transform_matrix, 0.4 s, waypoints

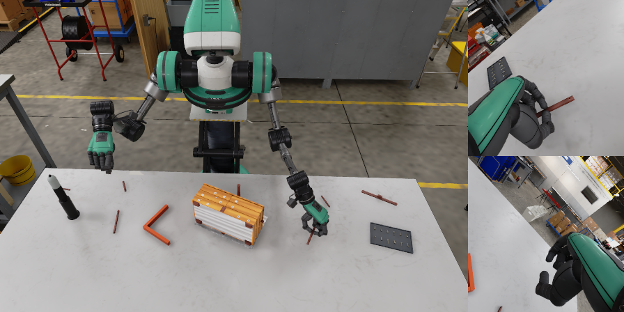R 610 -310 292, 38 0 -93, 89 26 36, 9, tips 17 30 107, 18 64 108, 6 43 75, -10 40 66, -21 39 59. L 653 400 35, 19 -10 -98, -44 -90 0, 0, tips 18 -38 105, 19 -57 107, 7 -45 63, -10 -43 56, -22 -42 51. Base. Camera 1316 150 1053, -72 -4 -69, -5 100 -1
right matrix: -0.242 0.895 0.375 0.610 0.965 0.262 -0.001 -0.310 -0.099 0.362 -0.927 0.292; gripper: 0.009; thumb: 0.017 0.030 0.107; index: 0.018 0.064 0.108; middle: 0.006 0.043 0.075; ring: -0.010 0.040 0.066; little: -0.021 0.039 0.059
left matrix: 0.876 -0.443 0.191 0.653 -0.432 -0.897 -0.097 0.400 0.214 0.003 -0.977 0.035; gripper: 0.000; thumb: 0.018 -0.038 0.105; index: 0.019 -0.057 0.107; middle: 0.007 -0.045 0.063; ring: -0.010 -0.043 0.056; little: -0.022 -0.042 0.051
base: 0.000 0.000 0.000

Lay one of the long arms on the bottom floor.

right matrix: -0.243 0.891 0.384 0.610 0.964 0.267 -0.011 -0.311 -0.112 0.368 -0.923 0.292; gripper: 0.008; thumb: 0.017 0.031 0.106; index: 0.018 0.064 0.107; middle: 0.006 0.043 0.074
left matrix: 0.621 -0.770 0.146 0.653 -0.750 -0.638 -0.173 0.390 0.226 -0.002 -0.974 0.124; thumb: 0.018 -0.041 0.104; index: 0.020 -0.054 0.105
